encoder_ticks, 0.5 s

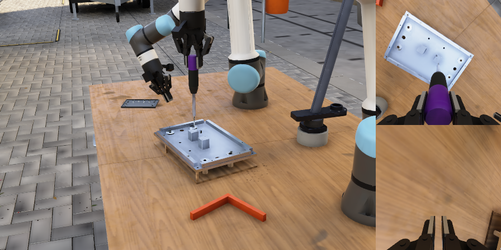R joints -30 6 125 101 82 -65, 410 -427 833, -35 37 -86, -45 74 50, 9. L joints 42 10 86 96 90 87, 389 -55 1063, 0 0 -100, 71 -71 0, 31. Camera 708 1235 1393, -21 -90 -38, -97 24 -4
1707,2111,3474,3200,2977,1310,9,2524,2160,3024,3136,3071,3035,31

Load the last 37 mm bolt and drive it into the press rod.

1650,2114,3500,3438,3041,994,10,2524,2160,3023,3135,3071,3034,0
